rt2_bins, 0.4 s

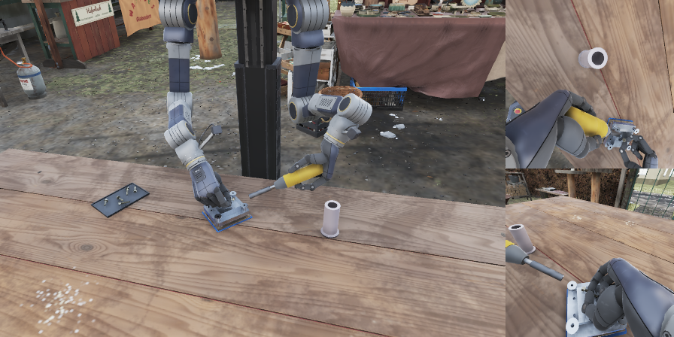R 476 66 47, -19 51 -84, 94 34 0, 0, tips 18 39 105, 19 54 107, 7 45 63, -10 43 56, -22 42 51. L 411 242 114, 33 -88 -34, -13 -40 91, 28, tips 15 -22 124, 23 -66 125, 6 -65 124, -10 -43 56, -22 -42 51. Base. Camera 1216 359 662, -81 -24 -54, -26 96 -4

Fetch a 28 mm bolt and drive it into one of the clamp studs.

0 131 121 121 131 129 128 254 128 128 128 128 128 128 128 128 128 128 128 128 128 128 128 133 109 121 125 128 125 220 127 128 128 128 128 128 128 128 128 128 128 128 128 128 128 128 128 128
